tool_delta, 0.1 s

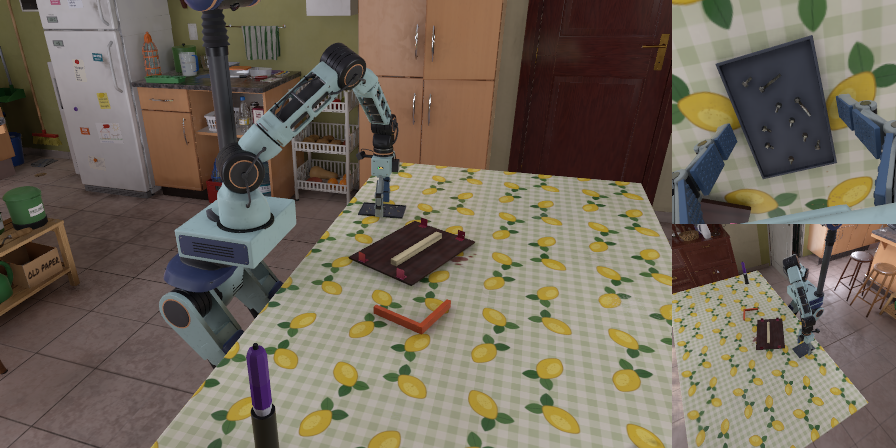R 138 707 1599, 0 100 0, 25 0 97, 115. Base. Camera 726, -1 43 90, 100 3 0

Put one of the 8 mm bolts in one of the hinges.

R501499498500500500505 B500500500
